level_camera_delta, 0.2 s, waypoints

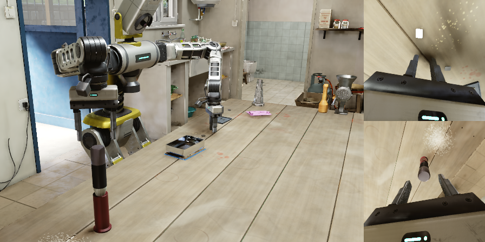R -210 288 839, 0 100 -1, -98 0 -20, 70. L 155 525 1632, 1 100 -1, -23 1 97, 30. Base. Camera 553, 0 29 96, 100 -1 0

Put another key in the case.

R500501500500500500500 L481501486500563500500 B500500500
